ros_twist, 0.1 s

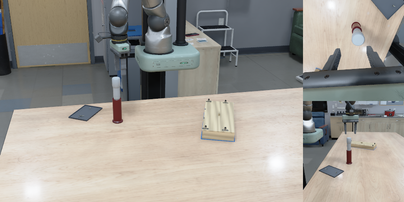R 474 -256 243, 0 0 -100, -97 -24 0, 60. Base. Camera 2040 -420 771, -90 17 -39, 19 98 0

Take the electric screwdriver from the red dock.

twist: {linear: {x: -0.021, y: -0.049, z: -0.023}, angular: {x: 0.00, y: 0.00, z: 0.00}}
gripper: {position: 0.060}
cmd_vel: {linear: {x: 0.000, y: 0.000}, angular: {z: 0.00}}
